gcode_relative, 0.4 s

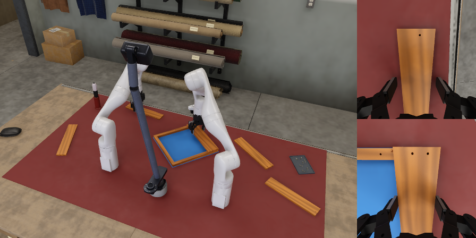R 522 -46 798, 0 1 -100, 74 -67 -1, 71. L 623 444 782, 0 0 -100, 99 -13 0, 77. Camera -997 -499 2074, 74 29 -60, 37 -93 1

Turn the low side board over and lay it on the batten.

T1 G91 G1 X-0.2 Y0.2 Z-0.5 A-0.2 B0.0 C0.1 S85.4
T2 G91 G1 X0.0 Y0.0 Z0.0 A0.0 B0.0 C0.0 S54.4
